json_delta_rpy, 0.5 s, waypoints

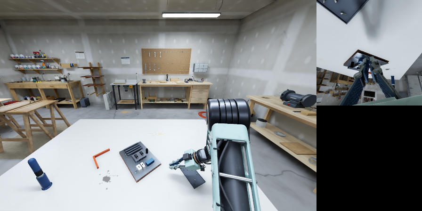R 506 43 97, 28 67 -69, -95 12 -27, 6. Base. Camera 13 135 721, 93 0 -37, 0 -100 0

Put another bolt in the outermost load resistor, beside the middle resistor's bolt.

{"arm": {"position": {"x": 28.1, "y": 180.5, "z": 1.9}, "rotation": {"roll": -28.3, "pitch": 2.1, "yaw": 17.3}, "grip": 0.00}, "base": {"forward": 0.2, "left": 0.0, "turn_left": 0.0}}
